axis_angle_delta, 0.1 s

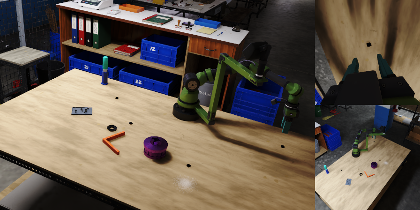R -371 407 109, 0 4 -100, 60 80 3, 56. Camera 853 1462 948, -36 -80 -47, -93 36 10

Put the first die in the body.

position: 0.2 1.1 -3.9; rotation: -0.36 -0.03 0.93 6.6
